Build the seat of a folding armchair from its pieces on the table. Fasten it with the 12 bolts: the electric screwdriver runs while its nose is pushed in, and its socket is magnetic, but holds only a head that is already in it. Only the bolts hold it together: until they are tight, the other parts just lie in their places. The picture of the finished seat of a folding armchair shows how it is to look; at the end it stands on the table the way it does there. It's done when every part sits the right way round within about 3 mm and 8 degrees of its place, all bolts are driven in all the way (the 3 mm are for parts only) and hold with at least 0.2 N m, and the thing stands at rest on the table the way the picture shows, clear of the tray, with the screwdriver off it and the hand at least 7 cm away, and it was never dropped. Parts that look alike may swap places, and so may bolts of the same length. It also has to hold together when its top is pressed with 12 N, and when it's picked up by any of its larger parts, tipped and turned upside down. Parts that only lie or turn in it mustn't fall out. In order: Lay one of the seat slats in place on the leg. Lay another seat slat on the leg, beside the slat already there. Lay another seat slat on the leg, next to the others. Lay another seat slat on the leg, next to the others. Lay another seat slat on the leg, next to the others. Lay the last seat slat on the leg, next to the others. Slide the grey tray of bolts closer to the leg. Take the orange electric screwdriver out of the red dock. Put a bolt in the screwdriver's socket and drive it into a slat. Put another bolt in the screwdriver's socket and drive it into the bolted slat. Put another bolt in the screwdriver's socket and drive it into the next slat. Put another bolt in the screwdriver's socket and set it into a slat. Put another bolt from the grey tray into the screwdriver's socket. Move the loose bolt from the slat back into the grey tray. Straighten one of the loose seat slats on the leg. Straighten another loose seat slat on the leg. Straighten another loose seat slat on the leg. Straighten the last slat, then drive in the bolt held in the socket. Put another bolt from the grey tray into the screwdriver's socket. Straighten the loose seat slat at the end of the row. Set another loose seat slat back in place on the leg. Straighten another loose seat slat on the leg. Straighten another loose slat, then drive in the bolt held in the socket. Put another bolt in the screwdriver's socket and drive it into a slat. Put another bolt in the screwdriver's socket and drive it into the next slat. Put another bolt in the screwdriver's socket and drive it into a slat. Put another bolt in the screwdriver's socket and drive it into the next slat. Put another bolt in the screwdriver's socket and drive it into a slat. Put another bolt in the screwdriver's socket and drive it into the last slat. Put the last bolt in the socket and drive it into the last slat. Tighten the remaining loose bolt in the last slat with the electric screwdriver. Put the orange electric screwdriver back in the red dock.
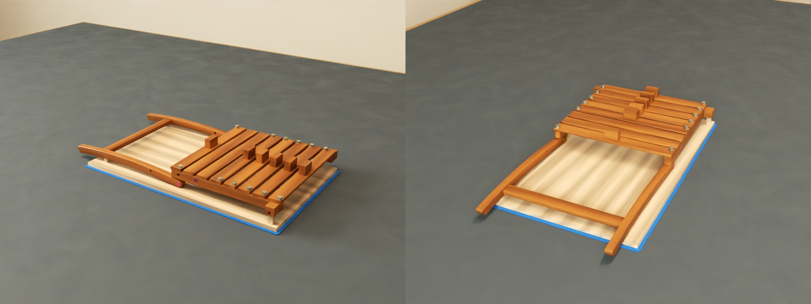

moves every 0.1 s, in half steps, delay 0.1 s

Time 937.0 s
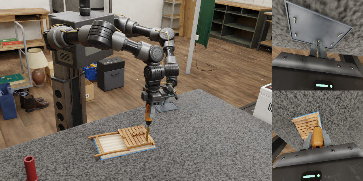C527 R524656508497600498536499407032e468562507 L555703620486595527411500454007e554596646

R500498496
R502498498
hold
R502498502
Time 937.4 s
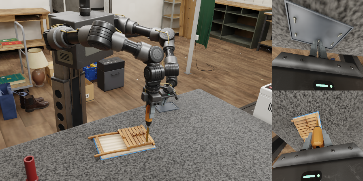C527 R524656508497600499536500407032e468562507 L555703620486595527411500454007e554596646

hold
R500498502
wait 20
L498502502500500500497
R498500500
R498504500
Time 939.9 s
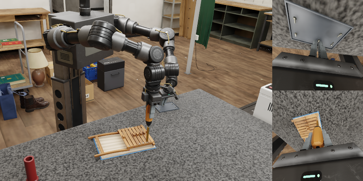C527 R524656508497600499536500407032e468562507 L555703620486595527411500454006e554596646

hold
R500500500 L500502500
R502498500
R502500502 L500502500500500500497
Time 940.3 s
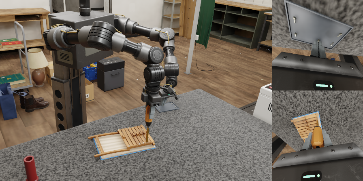C527 R524657508497600499536500407032e469563507 L555703620486595527411500454002e554596646

R502500504
hold
R498500502 L500502502500500500505
hold
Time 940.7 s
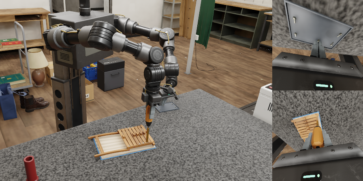C527 R524657508497600498536499407032e469563507 L555703620486595527411500454002e554596646

R498500498
R500500496
R502500498
R504500500
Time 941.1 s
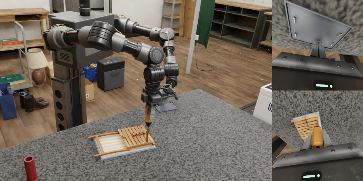C527 R524657508497600499536500407032e469563507 L555703620486595527411500454002e554596646

R504500502
hold
R500500502
R498500502
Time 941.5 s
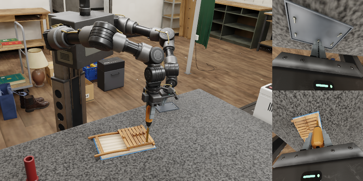C527 R524657508496600498536500407032e469563508 L555703620486595527411500454002e554596646

hold
R498500500
hold
R502500500
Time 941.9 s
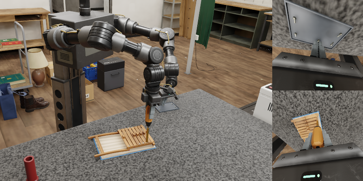C527 R524657508497600498536499407032e469563507 L555703620486595527411500454002e554596646

hold
hold
hold
hold
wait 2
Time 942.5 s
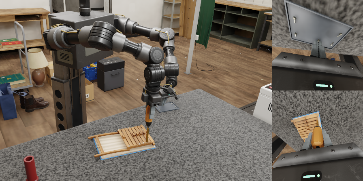C527 R524657508497600498536500407032e469563507 L555703620486595527411500454002e554596646

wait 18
R500502500
R500506500 L500496500
R500510500 L500492500
R502512500 L502496496
L502504496500500502515
L500506496500500502507
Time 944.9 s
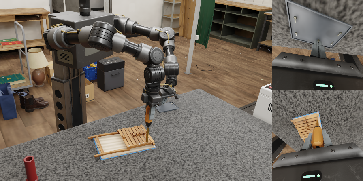C527 R524658508497600498536500407032e469564508 L555702619486595527411500454002e554596646

R500508500
L500498498496500498500
R500508498 L500498500492500495495
L502500502481500490500
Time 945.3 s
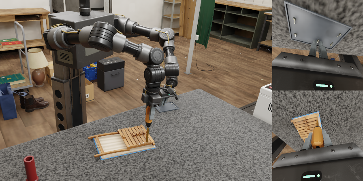C527 R524658508497600498536500407032e469564508 L555702619486596526411499454008e555596648

R502508500 L502502502471500485500
L502502500468500483500
R502508502 L500502498469500485500
L500504498477500490500
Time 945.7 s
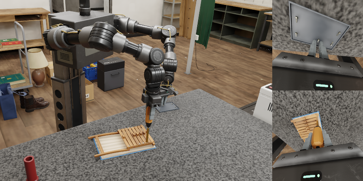C527 R524658508496600498536500407032e470564508 L555703619496600508411500454011e559594662

R500508500 L500506498486498495500
R500506500 L500506498496498500503
R500506500 L500504500500500500500
L500502500500500500496
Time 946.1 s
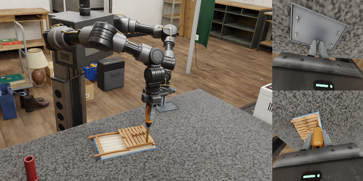C527 R524658508497600498536499407032e469564508 L555703619500600500412500453014e560595666

L500500500
L500500500500500500497
L500500500500500500497
hold
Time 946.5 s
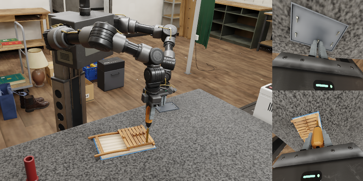C527 R524658508497600498536499407032e469564508 L555703619500600499412500453004e560595666

R500506500 L500500500500500500497
hold
hold
hold
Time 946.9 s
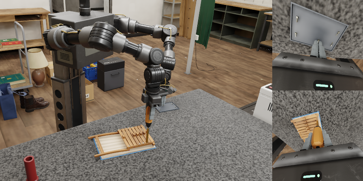C527 R524658508497600498536499407032e469564508 L555703619500600499412500453002e560595667

hold
R500504500 L502500500500500500505
R500502502
hold
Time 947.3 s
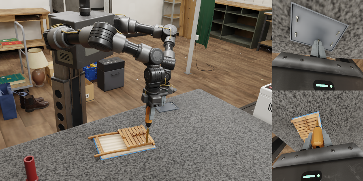C527 R524658508497600498536499407032e469564508 L555703619500600499412500453002e560595667

hold
hold
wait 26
R500494500 L500496498
R500474498 L498484498
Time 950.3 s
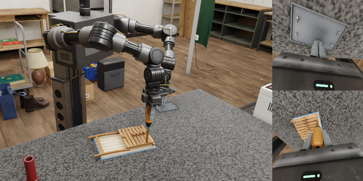C527 R524658509497600498536499407032e469564507 L555703619500600499412500453002e560595667

R498464496 L496468496500502500500
R498470498 L495454489496506498500
L491452473488514495500
L485462450479524492500
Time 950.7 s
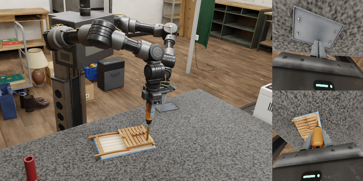C527 R524654508497600499536500407032e468561507 L555698618501600499411500455002e561591667

L479470428469534491500
L469470408461542490500
L464464402453546489500
L461462404448546493500
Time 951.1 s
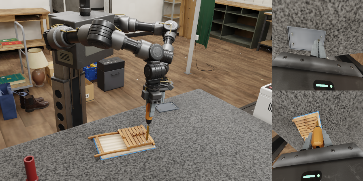C527 R524654508497600499536500407032e468561507 L551691605504598479403499475002e561589669

L461466404444544496500
L463474404440540502500
L461480406437536506500
L460482414435530510500e488586535
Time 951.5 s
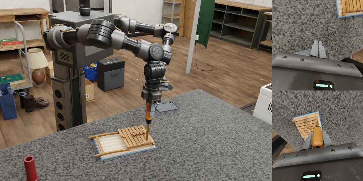C527 R524654508497600499536500407032e468561507 L542684583494581441400499509002e561600678

L460484420433524511500
L463488426432522515500
L467490432434520515500
L470492441442516516500
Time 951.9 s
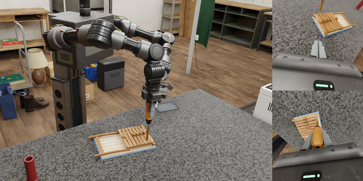C527 R524654508497600499536500407032e468561507 L535681568478551417403499525002e558614680

L473492453454512515500
L479494470467508511500
L488496483481504506500
L497500494492502503500
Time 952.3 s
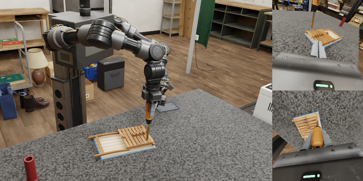C527 R524654508497600499536500407032e468561507 L530680558466518408406500534002e550631676

hold
hold
hold
hold
hold
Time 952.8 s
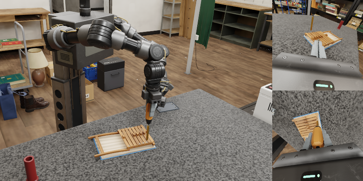C527 R524654508497600499536500407032e468561507 L530680558465516408406500535002e550632675

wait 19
R494496499
R488496497
R481496494
R475500493
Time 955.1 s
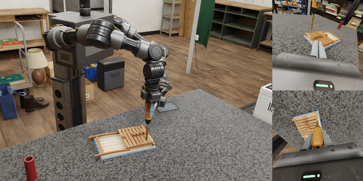C527 R522654507497600498536500407032e466560506 L530680558465516408406500535002e550632675

R481500494
R490500497
hold
hold
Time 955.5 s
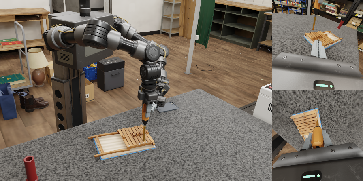C527 R519654506497600499536500407032e464560504 L530680558465516408406500535002e550632675

hold
hold
hold
hold
hold
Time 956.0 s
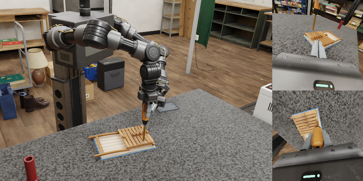C527 R519654506497600499536500407032e464560504 L530680558465516408406500535002e550632675

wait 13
R500502500
R500506500
R498510502
R498510502
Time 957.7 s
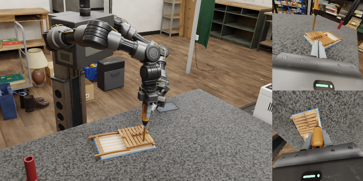C527 R519655506497600499536500407032e464561504 L530680558465516408406500535002e550632675

R500508502
R500506500
R500506500
R500506500
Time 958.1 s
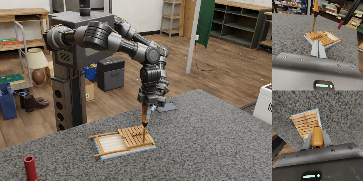C527 R519657507497600499536500407032e465562504 L530680558465516408406500535002e550632675

R500506500
R500506500
R500506500
R500510500
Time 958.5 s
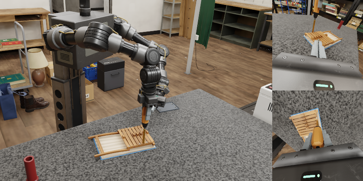C527 R519658507497600499536500407032e465563504 L530679558465516408406500535002e550632675

R500510500 L500500500
R500510500
hold
hold
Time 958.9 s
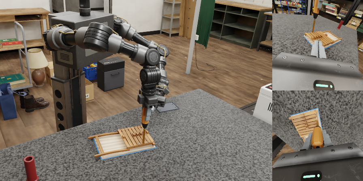C527 R519659507497600498536500407032e465564504 L530679558465516408406500535002e550632675

hold
hold
hold
hold
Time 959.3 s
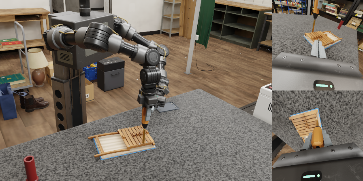C527 R519659507497600498536500407032e465564504 L530679558465516408406500535002e550632675

hold
hold
R500508500
hold
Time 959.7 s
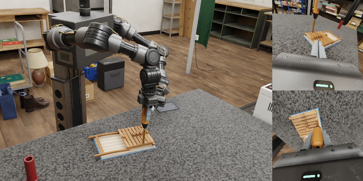C527 R519659507497600498536500407032e465564504 L530679558465516408406500535002e550632675

hold
hold
R500508500
hold
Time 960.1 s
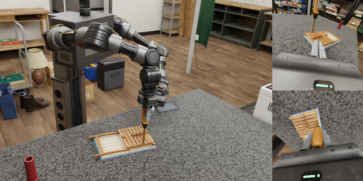C527 R519659507497600498536499407032e465564504 L530679558465516408406500535002e550632675

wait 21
R500504500
R502486502
R502468502
R502470504
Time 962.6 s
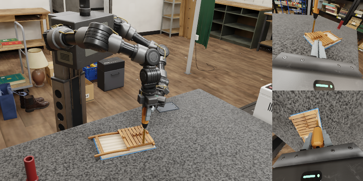C527 R519658507497600498536499407032e465562504 L530680558465516408406500535002e550632675

hold
R498494502
hold
hold
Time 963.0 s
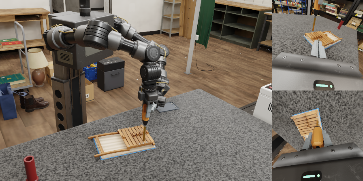C527 R520655507497600499536500407032e465561504 L530679558465516408406500535002e550632675

hold
hold
hold
hold
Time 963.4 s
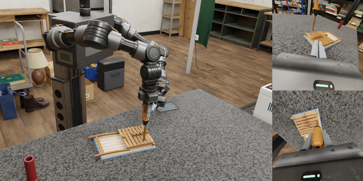C527 R520655507497600499536500407032e465561504 L530679558465516408406500535002e550632675

hold
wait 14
R500492504
R499482508
R503464514
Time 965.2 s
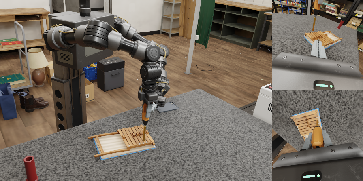C527 R520654507497600499536500407032e465561504 L530680558465516408406500535002e550632675

R506440523
R508424537
R511418553
R511426567
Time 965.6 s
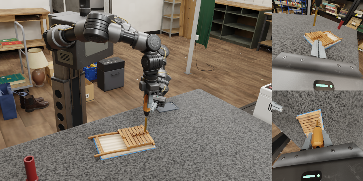C527 R521641514497600499536500407032e464552508 L530680558465516408406500535002e550632675

R518444584
R521466595
R520484603e533486552
R522492603
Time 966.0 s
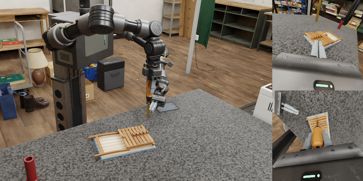C527 R525633532497600498536499407032e469547517 L530680558465516408406500535002e550632675

R524492605
R522492597
R520498580e529492555
R516506560e521488548
